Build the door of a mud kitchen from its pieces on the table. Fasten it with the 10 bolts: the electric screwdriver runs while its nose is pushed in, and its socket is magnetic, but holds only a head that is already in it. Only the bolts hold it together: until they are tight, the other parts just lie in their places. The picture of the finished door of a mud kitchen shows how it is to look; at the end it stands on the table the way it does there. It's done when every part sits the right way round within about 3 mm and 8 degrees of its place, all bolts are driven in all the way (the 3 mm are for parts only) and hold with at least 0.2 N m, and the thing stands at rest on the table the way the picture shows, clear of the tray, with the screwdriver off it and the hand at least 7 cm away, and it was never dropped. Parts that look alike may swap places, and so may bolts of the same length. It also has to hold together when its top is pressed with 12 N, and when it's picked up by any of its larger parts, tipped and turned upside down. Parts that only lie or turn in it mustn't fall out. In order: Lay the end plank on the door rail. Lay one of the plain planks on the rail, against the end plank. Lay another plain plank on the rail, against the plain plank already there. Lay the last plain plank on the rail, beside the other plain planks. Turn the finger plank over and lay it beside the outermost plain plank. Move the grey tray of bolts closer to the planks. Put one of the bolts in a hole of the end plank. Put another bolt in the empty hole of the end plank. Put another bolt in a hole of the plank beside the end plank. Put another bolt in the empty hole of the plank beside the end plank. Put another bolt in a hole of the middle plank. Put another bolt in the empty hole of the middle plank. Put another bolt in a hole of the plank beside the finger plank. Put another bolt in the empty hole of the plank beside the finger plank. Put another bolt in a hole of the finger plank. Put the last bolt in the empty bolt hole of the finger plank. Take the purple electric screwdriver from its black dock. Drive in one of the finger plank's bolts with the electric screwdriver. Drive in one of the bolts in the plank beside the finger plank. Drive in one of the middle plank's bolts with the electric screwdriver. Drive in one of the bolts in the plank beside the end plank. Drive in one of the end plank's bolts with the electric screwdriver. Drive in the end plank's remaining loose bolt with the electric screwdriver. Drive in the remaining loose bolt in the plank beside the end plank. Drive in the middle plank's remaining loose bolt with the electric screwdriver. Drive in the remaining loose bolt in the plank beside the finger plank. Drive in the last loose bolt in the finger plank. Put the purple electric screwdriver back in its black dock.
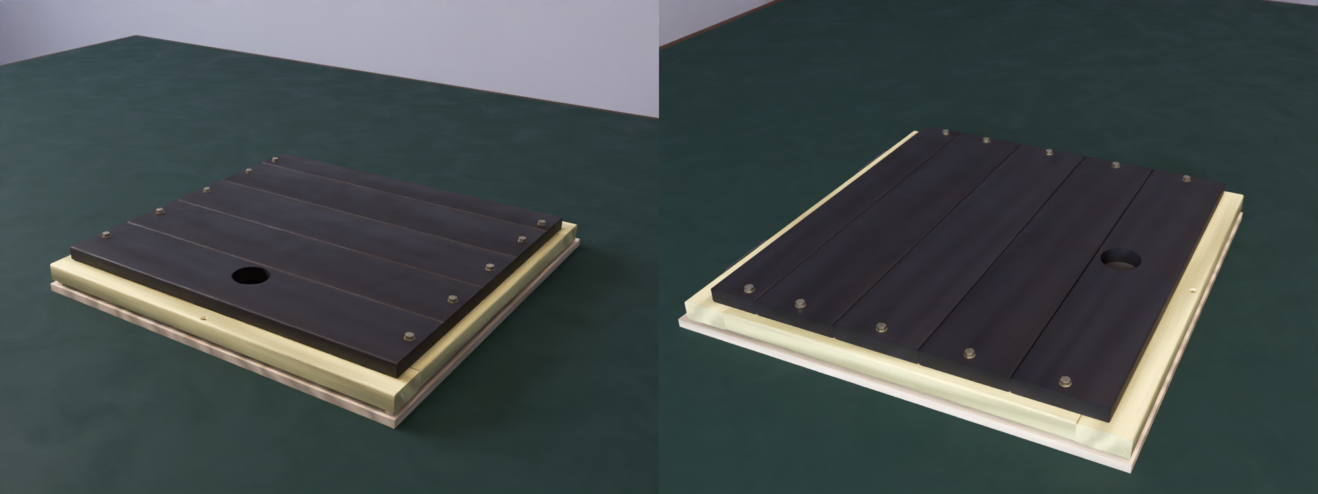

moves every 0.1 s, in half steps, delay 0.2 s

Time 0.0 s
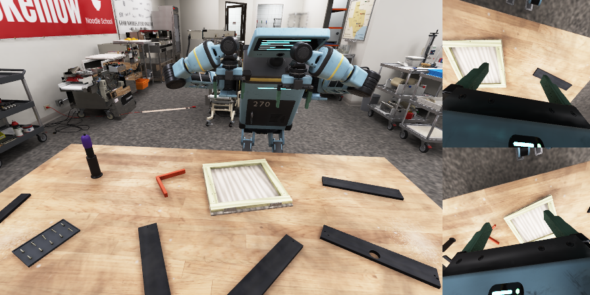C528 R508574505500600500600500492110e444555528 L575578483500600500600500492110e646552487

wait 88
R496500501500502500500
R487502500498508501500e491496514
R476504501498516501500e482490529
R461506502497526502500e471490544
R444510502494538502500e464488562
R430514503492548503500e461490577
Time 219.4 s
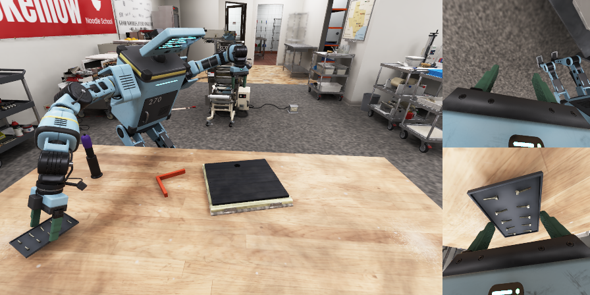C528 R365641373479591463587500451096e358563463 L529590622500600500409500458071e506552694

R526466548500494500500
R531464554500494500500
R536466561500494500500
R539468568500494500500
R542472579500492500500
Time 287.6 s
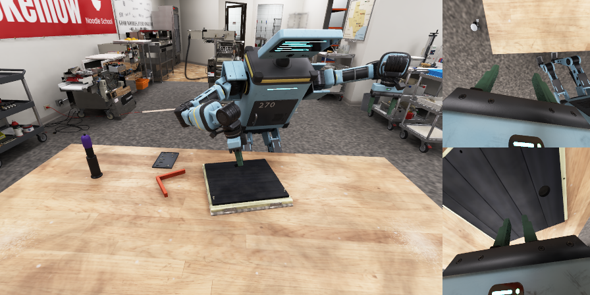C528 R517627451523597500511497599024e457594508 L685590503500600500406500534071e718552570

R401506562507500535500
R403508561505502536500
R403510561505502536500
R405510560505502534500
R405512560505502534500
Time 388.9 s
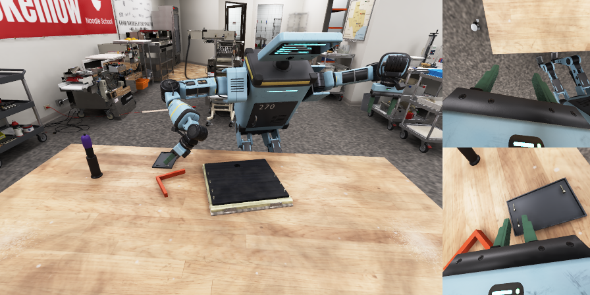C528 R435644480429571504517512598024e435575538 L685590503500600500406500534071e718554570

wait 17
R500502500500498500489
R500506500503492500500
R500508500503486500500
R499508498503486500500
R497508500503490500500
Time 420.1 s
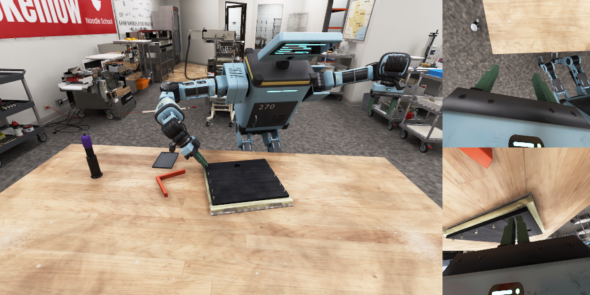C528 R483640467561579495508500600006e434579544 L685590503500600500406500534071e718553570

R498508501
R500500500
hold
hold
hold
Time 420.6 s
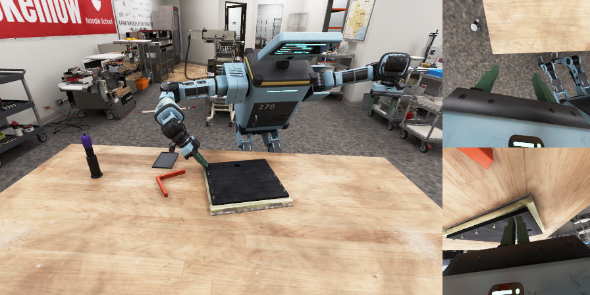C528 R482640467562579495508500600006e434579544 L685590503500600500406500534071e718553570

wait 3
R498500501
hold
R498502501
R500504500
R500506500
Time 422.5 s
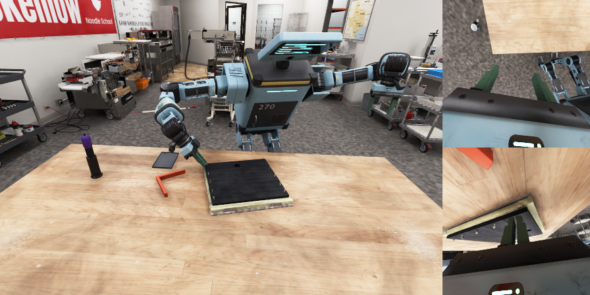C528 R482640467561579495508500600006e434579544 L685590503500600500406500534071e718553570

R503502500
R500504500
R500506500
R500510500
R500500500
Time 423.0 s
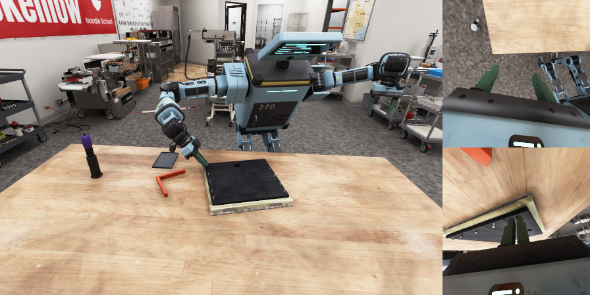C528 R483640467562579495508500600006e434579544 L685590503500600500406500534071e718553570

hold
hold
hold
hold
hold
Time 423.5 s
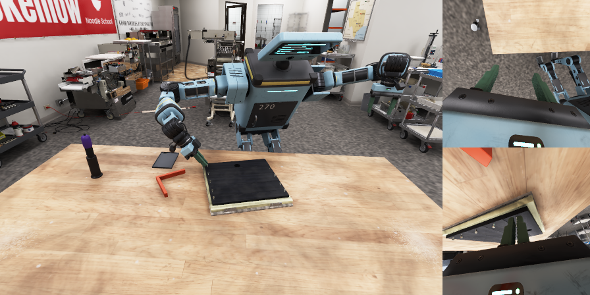C528 R483640467561579495508500600006e434579544 L685590503500600500406500534071e718553570

hold
R497500500
hold
R499502498
R500504500
R498508501
R498510501
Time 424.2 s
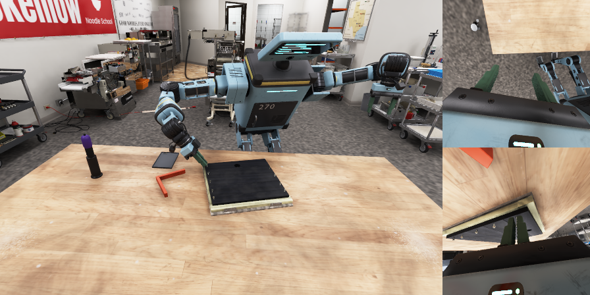C528 R483640467562579495508500600006e434578544 L685590503500600500406500534071e718553570

R500500500
hold
hold
hold
hold
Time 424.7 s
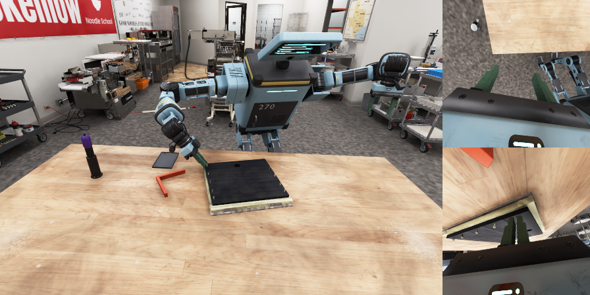C528 R483640467561579495508500600006e434578544 L685590503500600500406500534071e718553570

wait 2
R500500503
hold
R500502503
R501506502
R500508500
R500500500
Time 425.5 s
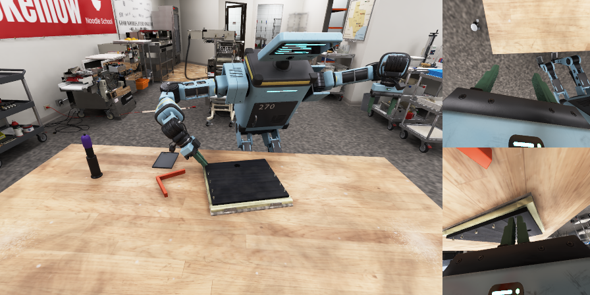C528 R482640467561579494508500600006e434579544 L685590503500600500406500534071e718553570

hold
hold
hold
hold
hold
hold
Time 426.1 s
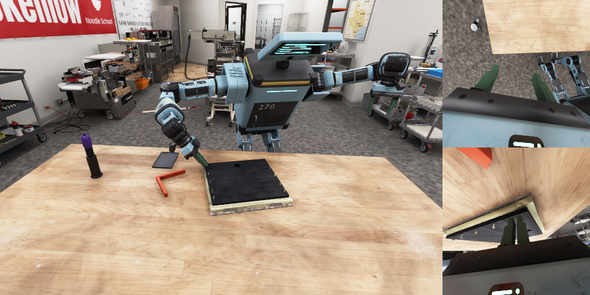C528 R483640467561579495508500600006e434579544 L685590503500600500406500534071e718553570

R498500501
hold
R498502501
R500504500
R500506500
R500500500
hold
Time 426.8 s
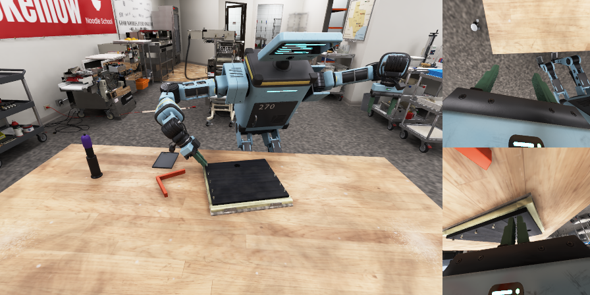C528 R482640468562578495508500600006e434580544 L685590503500600500406500534071e718553570

hold
hold
hold
hold
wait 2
R502498499
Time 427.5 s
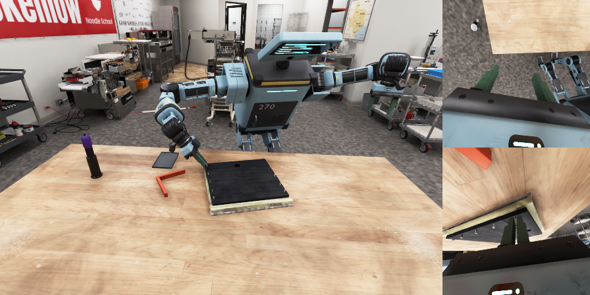C528 R482640468561579495508500600006e434580544 L685590503500600500406500534071e718553570

hold
R502502499
hold
R500504500
R500506500
R500510500
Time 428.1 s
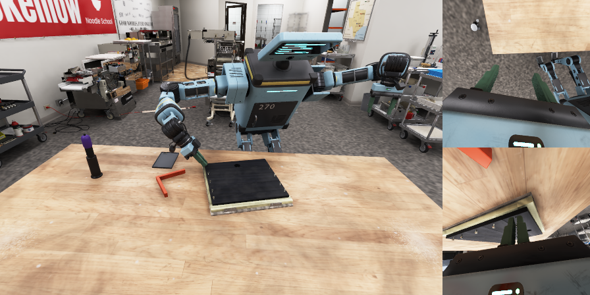C528 R483640467561579495508500600006e434579544 L685590503500600500406500534071e718553570

R500500500
hold
hold
hold
hold
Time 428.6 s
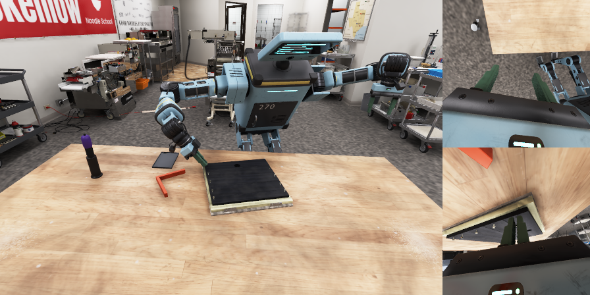C528 R483640467561579495508500600006e434579544 L685590503500600500406500534071e718553570

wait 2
R501498502
R501496502
R500494500
R499492498
R499492498
R500494500
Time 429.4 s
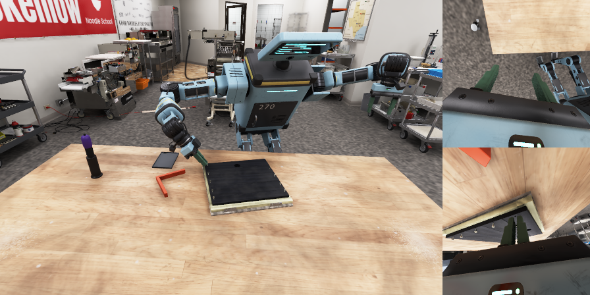C528 R483639468561579495508500600006e434579544 L685590503500600500406500534071e718553570

hold
R500498500
hold
hold
hold
hold
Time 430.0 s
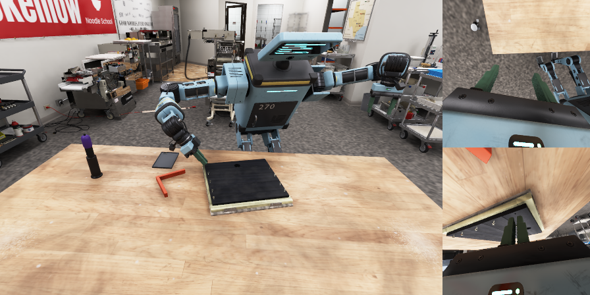C528 R483638467561579495508500600006e434580545 L685590503500600500406500534071e718553570

R500496500
R502486499
R506476498494496502500
R514470495488490504500
R523470490479482506500
R532468486470476507500
R541474484461470512500
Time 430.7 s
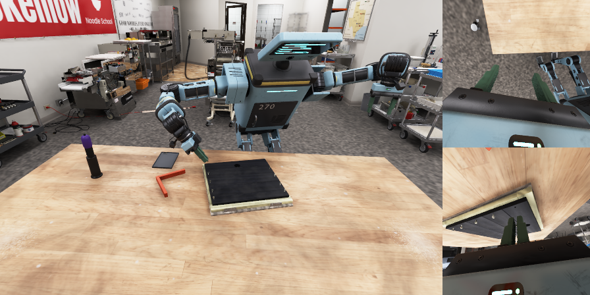C528 R484633467560579493505505600006e434581545 L685590503500600500406500534071e718553570

R547482479456464515500
R549490478453462518500
R552494479452460519500
R552496479453460521500
R552496479454460522500
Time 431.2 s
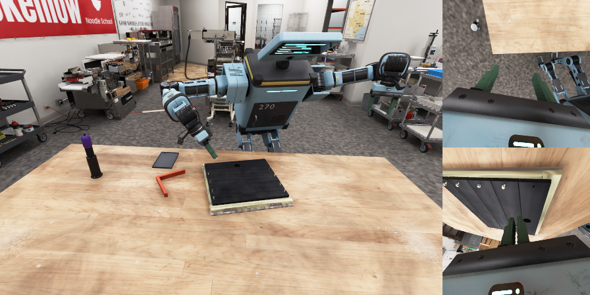C528 R495628462554582481473538589006e434576543 L685590503500600500406500534071e718553570

R552498479455460524500
R552498479456460525500
R552500479458460527500
R550502477457460530500e529450453
R549504475458460531500
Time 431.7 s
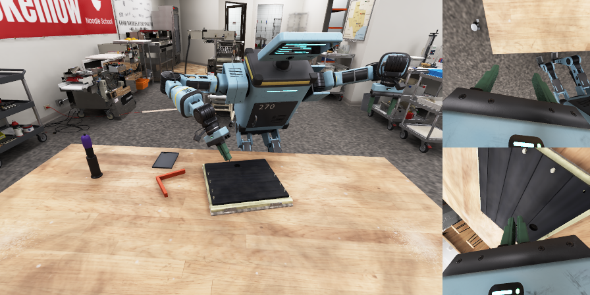C528 R509627456546582465435558549006e438563534 L685590503500600500406500534071e718553570

R550504477460460533500
R552504479460462533500
R550506477461462535500
R549510478462464536500
R549512478465466537500
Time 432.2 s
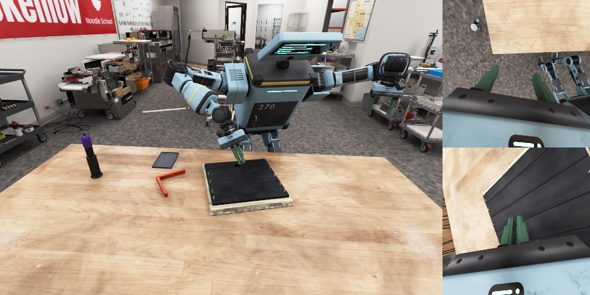C528 R523628450538578450410543498006e448550520 L685590503500600500406500534071e718553570

R543516480470470533500
R534522485475476526500
R523524490482484519500
R514524495488490511500
R506522498495494506500
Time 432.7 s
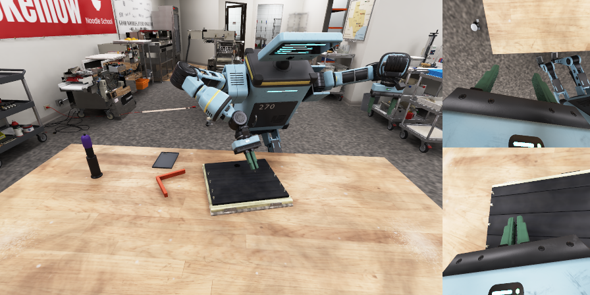C528 R536632445531572438408508462006e459551506 L685590503500600500406500534071e718553570

R502516499
R500508500
hold
hold
hold
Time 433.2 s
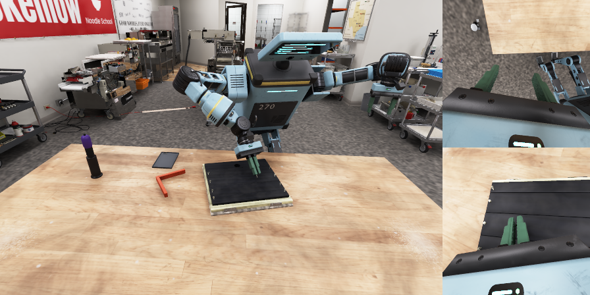C528 R537637444530571436410500457006e461554502 L685590503500600500406500534071e718553570

hold
R500502500
R500504500
R500508500
R500510500
R500510500
R500508500
R500508500
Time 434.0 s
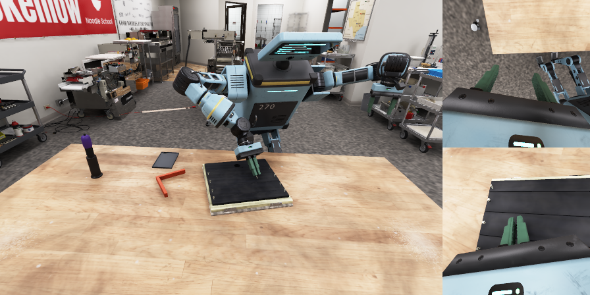C528 R537638444530571436410500457006e462555502 L685590503500600500406500534071e718553570

R500508500
R500508500
R500510500
R500500500
hold
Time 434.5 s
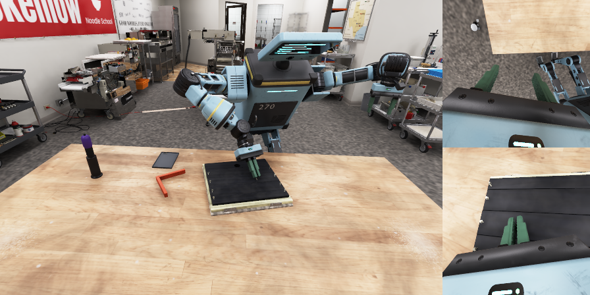C528 R538640444530571436410500457006e462557501 L685590503500600500406500534071e718553570

hold
hold
hold
hold
hold
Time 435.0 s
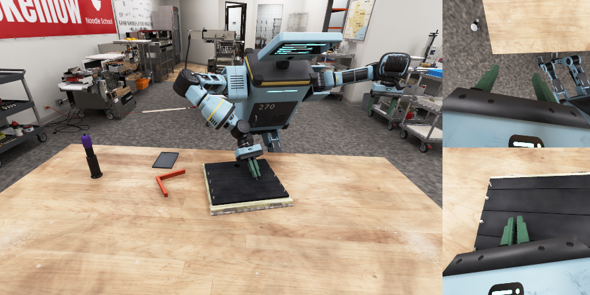C528 R538640444530571436410500457006e462557501 L685590503500600500406500534071e718553570

hold
hold
hold
hold
hold
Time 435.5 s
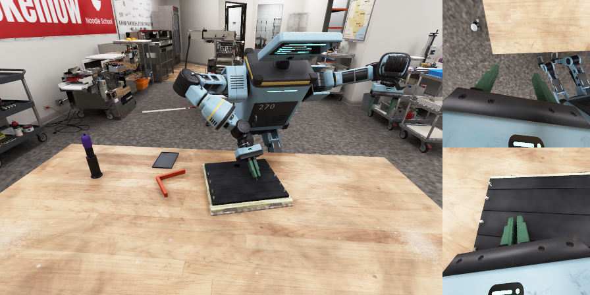C528 R538640444530571436410500457006e462557501 L685590503500600500406500534071e718553570

hold
hold
hold
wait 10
R500500500500500500514
hold
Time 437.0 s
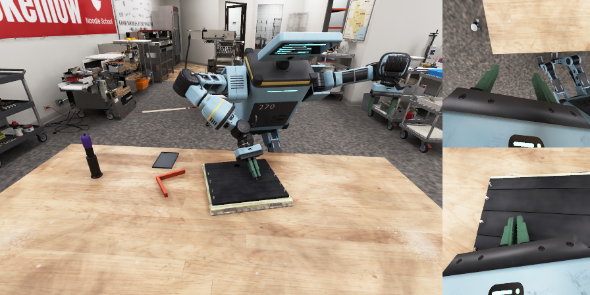C528 R538640444530571436410500457006e462557501 L685590503500600500406500534071e718553570

hold
hold
R500498500
R500494500
R500488500
